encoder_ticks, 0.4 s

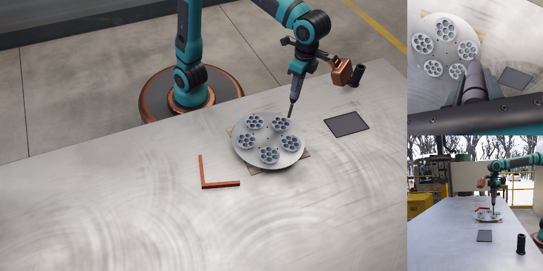R joints -42 -1 99 0 82 -12, 496 393 224, 2 1 -100, -81 59 -1, 33. Base. Camera 1384 87 1046, -63 -1 -78, -2 100 0
1569,2032,3172,2044,2979,1915,33,0,0,2048

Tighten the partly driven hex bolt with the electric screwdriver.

1571,2031,3175,2048,2974,1913,1,0,0,2048
